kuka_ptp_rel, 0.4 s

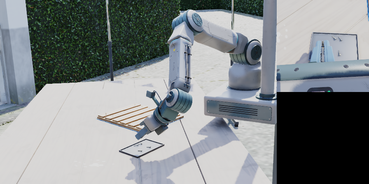R joints -66 63 33 83 -84 77 -41, 263 583 67, 74 -4 -68, -6 -100 0, 6. Torso joints 505. Base. Camera -453 1706 574, 52 -82 -25, -85 -53 -4

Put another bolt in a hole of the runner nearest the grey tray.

PTP_REL {A1 13.56, A2 -11.41, A3 5.13, A4 22.06, A5 0.28, A6 -12.94, A7 1.62}
GRIP(0.0)
